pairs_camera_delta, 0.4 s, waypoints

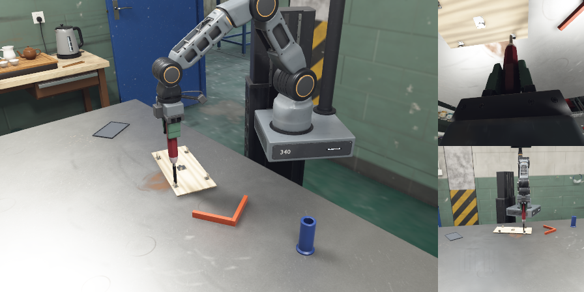R -145 -45 1181, 1 88 47, 45 42 -79, 28. Base. Camera 1477, -2 -88 -47

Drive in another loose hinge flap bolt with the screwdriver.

position x=+1 y=+2 z=+2 grip=-28 | base forward=+0 left=+0 turn_left=+0.0
